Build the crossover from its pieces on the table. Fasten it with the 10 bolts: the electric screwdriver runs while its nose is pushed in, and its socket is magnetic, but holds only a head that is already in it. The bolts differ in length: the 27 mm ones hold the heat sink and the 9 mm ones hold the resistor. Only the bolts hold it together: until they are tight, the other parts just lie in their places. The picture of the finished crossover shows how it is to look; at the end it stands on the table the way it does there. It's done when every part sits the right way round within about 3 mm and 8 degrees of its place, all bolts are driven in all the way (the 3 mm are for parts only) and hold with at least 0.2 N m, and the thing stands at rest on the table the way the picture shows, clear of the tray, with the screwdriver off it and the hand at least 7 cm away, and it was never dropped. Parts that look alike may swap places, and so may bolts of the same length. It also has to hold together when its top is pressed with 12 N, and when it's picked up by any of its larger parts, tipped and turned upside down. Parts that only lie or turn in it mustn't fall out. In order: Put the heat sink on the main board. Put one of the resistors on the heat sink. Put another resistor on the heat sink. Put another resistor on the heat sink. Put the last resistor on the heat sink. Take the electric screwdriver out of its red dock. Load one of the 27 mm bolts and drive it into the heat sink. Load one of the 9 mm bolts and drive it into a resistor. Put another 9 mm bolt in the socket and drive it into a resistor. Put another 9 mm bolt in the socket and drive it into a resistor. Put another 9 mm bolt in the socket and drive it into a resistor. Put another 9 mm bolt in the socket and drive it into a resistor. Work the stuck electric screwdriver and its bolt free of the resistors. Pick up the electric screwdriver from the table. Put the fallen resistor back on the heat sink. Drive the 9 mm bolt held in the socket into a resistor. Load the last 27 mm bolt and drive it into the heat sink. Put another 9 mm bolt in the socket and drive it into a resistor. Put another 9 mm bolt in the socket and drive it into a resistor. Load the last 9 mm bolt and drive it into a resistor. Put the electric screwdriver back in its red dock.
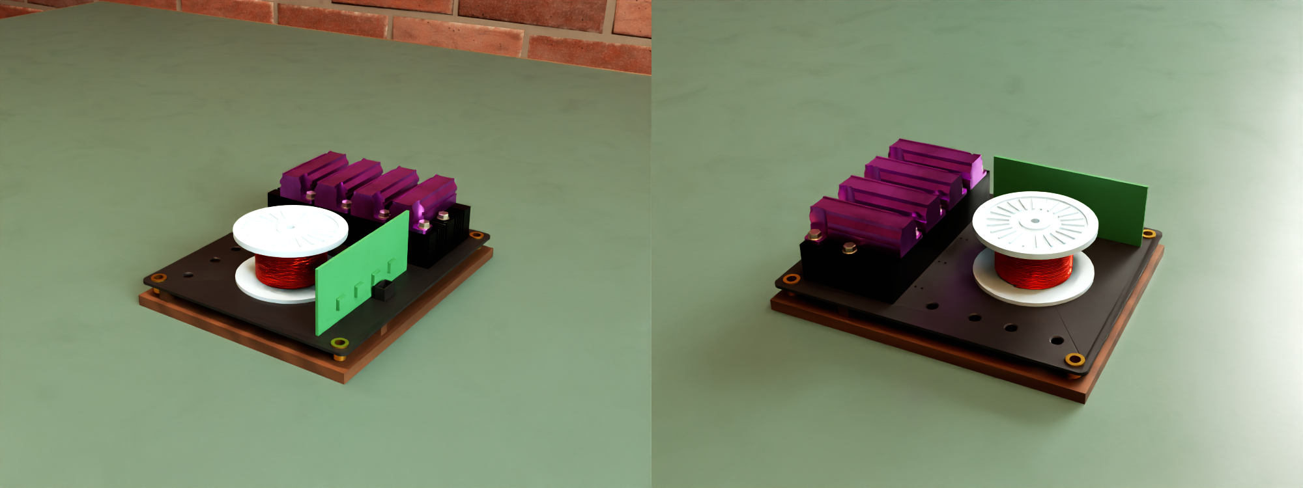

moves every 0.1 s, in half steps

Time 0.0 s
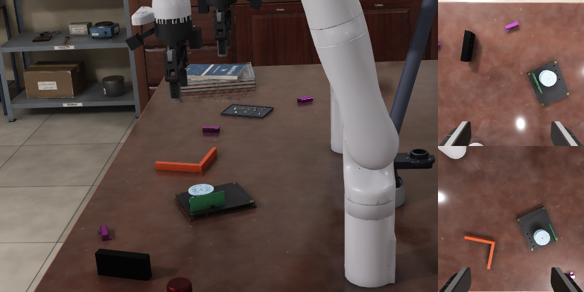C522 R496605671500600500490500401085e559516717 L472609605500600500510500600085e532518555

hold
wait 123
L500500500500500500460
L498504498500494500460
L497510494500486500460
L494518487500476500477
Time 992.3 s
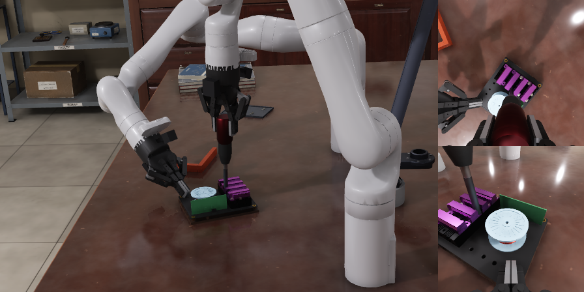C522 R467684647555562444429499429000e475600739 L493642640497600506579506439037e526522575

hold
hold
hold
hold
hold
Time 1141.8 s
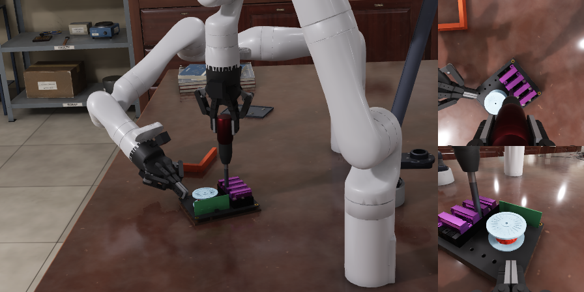C522 R466684646563549440432497427000e473613737 L493642640497600508594505466037e529521575

hold
hold
hold
hold
hold
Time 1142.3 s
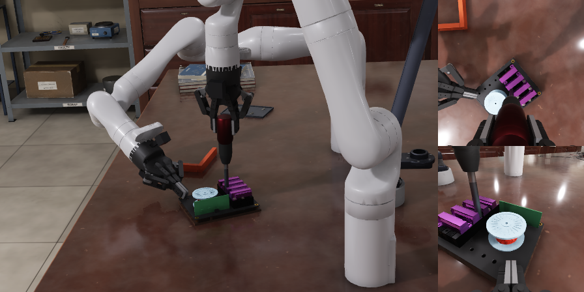C522 R466684646563549440432497427000e473613737 L493642640497600508594505466037e529521575

hold
hold
hold
hold
hold
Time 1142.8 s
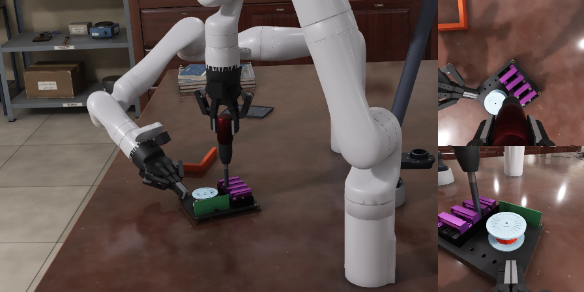C522 R466684646563549440432497427000e473613737 L493642640497600508594505466037e529521575

hold
hold
hold
hold
hold
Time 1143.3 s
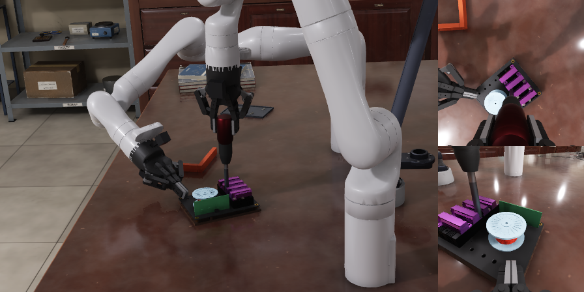C522 R466684646563549440432497427000e473613737 L493642640497600508594505466037e529521575

hold
hold
hold
hold
hold
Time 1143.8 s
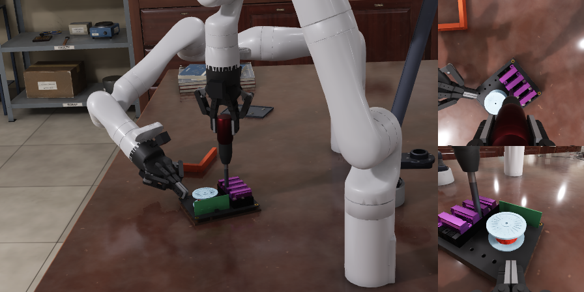C522 R466684646563549440432497427000e473613737 L493642640497600508594505466037e529521575

hold
hold
hold
hold
hold
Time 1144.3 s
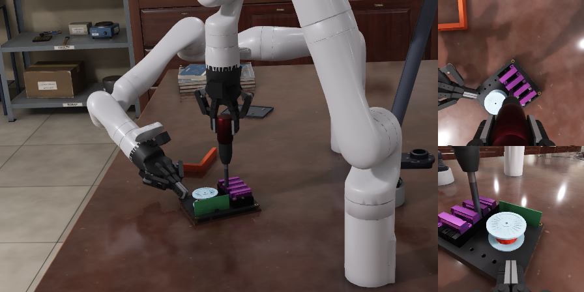C522 R466684646563549440432497427000e473613737 L493642640497600508594505466037e529521575

hold
hold
hold
hold
hold
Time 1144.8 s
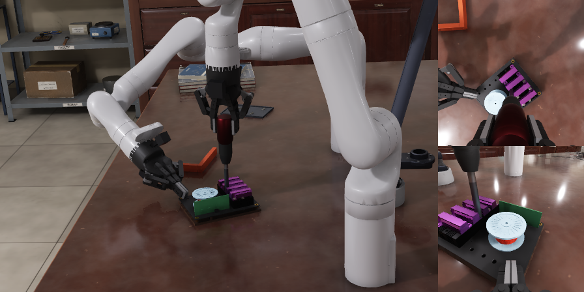C522 R466684646563549440432497427000e473613737 L493642640497600508594505466037e529521575

hold
hold
hold
hold
hold
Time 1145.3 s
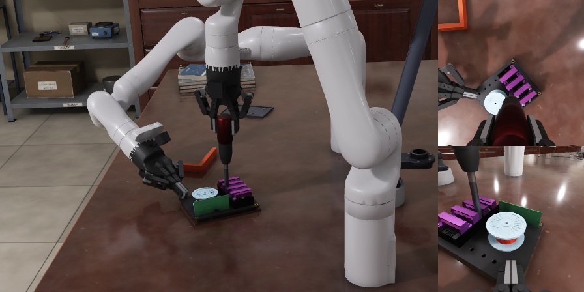C522 R466684646563549440432497427000e473613737 L493642640497600508594505466037e529521575

hold
hold
hold
hold
hold
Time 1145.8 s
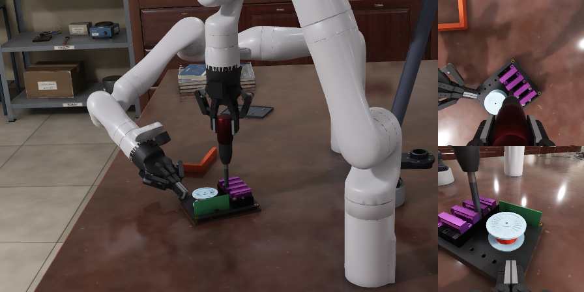C522 R466684646563549440432497427000e473613737 L493642640497600508594505466037e529521575

hold
hold
hold
hold
hold
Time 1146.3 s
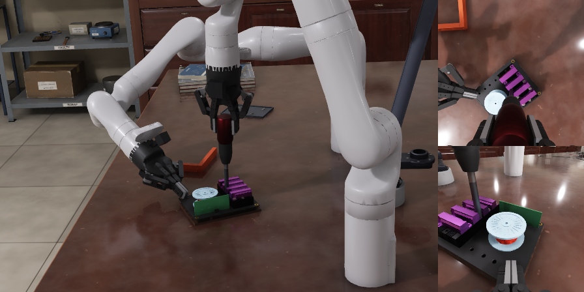C522 R466684646563549440432497427000e473613737 L493642640497600508594505466037e529521575

hold
hold
hold
hold
hold
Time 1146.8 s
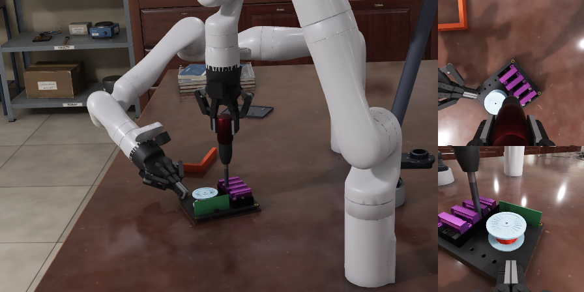C522 R466684646563549440432497427000e473613737 L493642640497600508594505466037e529521575

hold
hold
hold
hold
hold
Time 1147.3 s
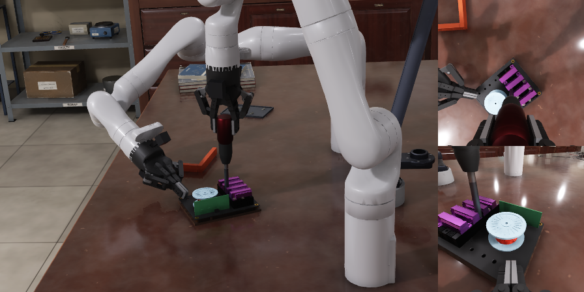C522 R466684646563549440432497427000e473613737 L493642640497600508594505466037e529521575

hold
hold
hold
hold
hold
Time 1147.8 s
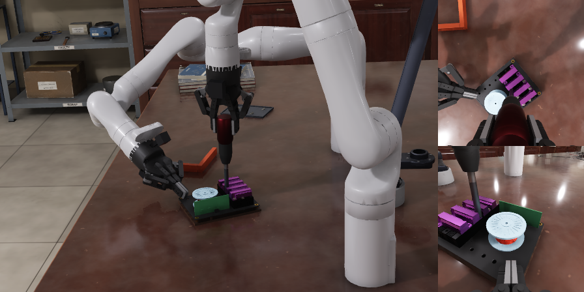C522 R466684646563549440432497427000e473613737 L493642640497600508594505466037e529521575

hold
hold
hold
hold
hold
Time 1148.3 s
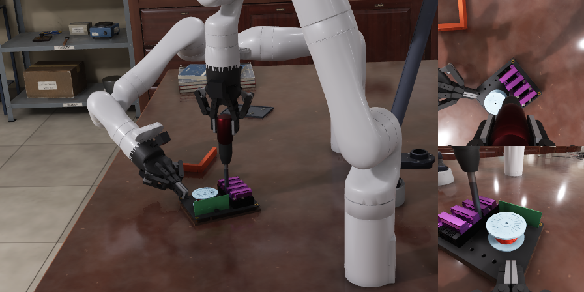C522 R466684646563549440432497427000e473613737 L493642640497600508594505466037e529521575

hold
hold
hold
hold
hold
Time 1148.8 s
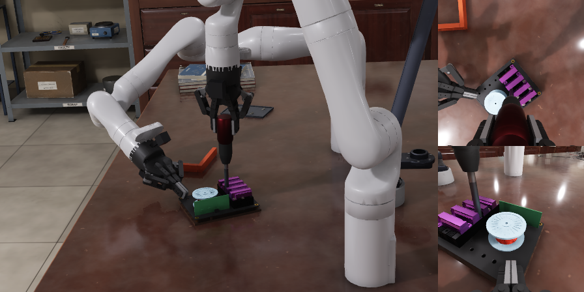C522 R466684646563549440432497427000e473613737 L493642640497600508594505466037e529521575

hold
hold
hold
hold
hold
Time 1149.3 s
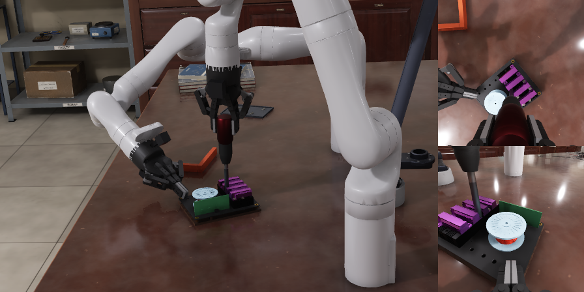C522 R466684646563549440432497427000e473613737 L493642640497600508594505466037e529521575

hold
hold
hold
hold
hold
